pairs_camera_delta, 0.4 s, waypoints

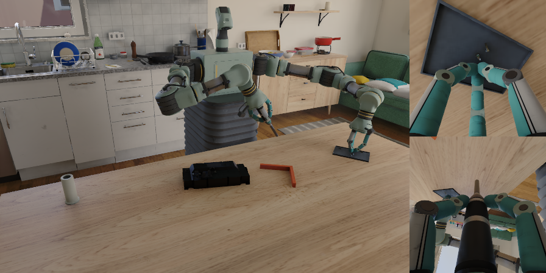R 256 -77 1215, 53 65 55, -21 -53 82, 24, tips 0 -21 146, 17 8 145, -17 8 145. L 679 58 1338, -18 93 32, -88 -1 -47, 0, tips 0 7 147, 4 -3 146, -4 -3 146. Base. Camera 625, -1 -91 -41

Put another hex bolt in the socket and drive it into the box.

R: position x=-1 y=-1 z=+0 rotation rx=-0.1 ry=+0.0 rz=+0.0 grip=-15 thumb thumb_x=+0 thumb_y=+22 thumb_z=-12 index index_x=-23 index_y=-17 index_z=-16 middle middle_x=+22 middle_y=-19 middle_z=-16 | L: position x=-19 y=-36 z=-16 rotation rx=+1.6 ry=-10.4 rz=-2.1 grip=+14 thumb thumb_x=+0 thumb_y=-18 thumb_z=-10 index index_x=-19 index_y=+11 index_z=-14 middle middle_x=+20 middle_y=+11 middle_z=-14 | base forward=+0 left=+0 turn_left=+0.0
